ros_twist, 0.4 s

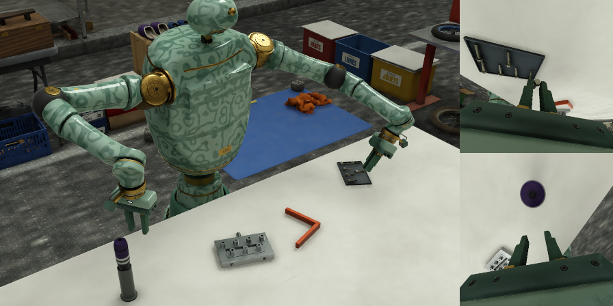R 328 -489 194, 0 0 -100, -90 -44 0, 32. L 504 374 70, -21 -48 -85, 81 -57 12, 13. Base. Camera 1303 -1056 1132, -62 58 -54, 69 72 -1

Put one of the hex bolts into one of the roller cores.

right_twist: {linear: {x: 0.000, y: 0.000, z: 0.000}, angular: {x: 0.00, y: 0.00, z: 0.00}}
right_gripper: {position: 0.032}
left_twist: {linear: {x: -0.011, y: -0.162, z: 0.125}, angular: {x: -0.09, y: -0.20, z: -0.20}}
left_gripper: {position: 0.000}
cmd_vel: {linear: {x: 0.000, y: 0.000}, angular: {z: 0.000}}
